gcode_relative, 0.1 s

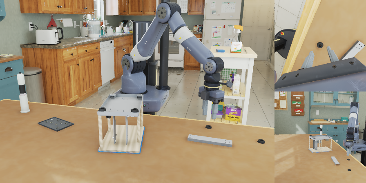R 305 441 65, 0 0 -100, 70 72 0, 46. Base. Camera 1422 453 484, -92 -29 -28, -30 95 0

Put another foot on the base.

G91 G1 X-0.7 Y0.2 Z-10.8 A0.0 B0.0 C0.0 S37.5
